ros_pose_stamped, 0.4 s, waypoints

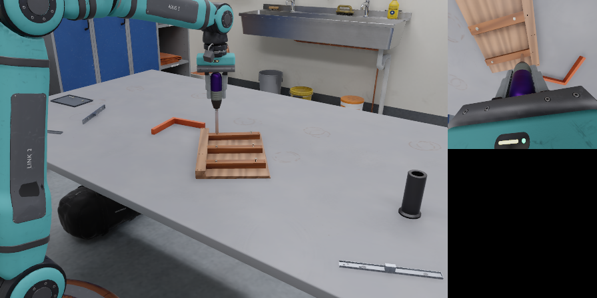R 691 200 156, 0 0 -100, -85 53 0, 35. Base. Camera 40 -858 526, 49 77 -41, 84 -54 -1
pose: {position: {x: 0.6911, y: 0.1997, z: 0.1561}, orientation: {x: -0.484, y: 0.875, z: 0.001, w: 0.002}}
gripper: {position: 0.0349}
base: {forward: 0.0000, left: 0.0000, turn_left: 0.000}

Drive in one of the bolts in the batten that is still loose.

pose: {position: {x: 0.6916, y: 0.1997, z: 0.1506}, orientation: {x: -0.484, y: 0.875, z: 0.000, w: 0.004}}
gripper: {position: 0.0246}
